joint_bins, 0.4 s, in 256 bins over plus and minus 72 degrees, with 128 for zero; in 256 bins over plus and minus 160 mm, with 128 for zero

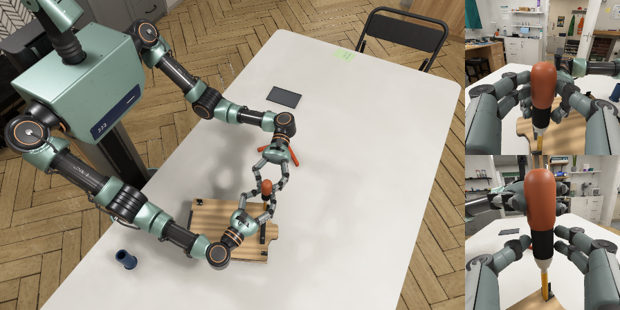R joints 45 -3 41 91 -80 -5, 661 29 206, 12 99 4, 99 -12 -1, 30, tips 0 -24 144, 12 23 146, -12 23 147. L joints 39 4 63 88 -80 13, 662 40 256, 21 -98 -5, -98 -21 0, 27, tips 0 23 145, 12 -21 146, -12 -21 146. Torso joints 671. Base. Camera 831 -374 1088, -32 46 -83, 86 51 -5

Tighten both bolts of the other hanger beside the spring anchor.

126 128 132 128 129 130 88 128 124 129 128 133 128 128 133 128 128 128 129 128 128 129 25 128 128 128 128 128 128 128 128 128 128 128 128 128
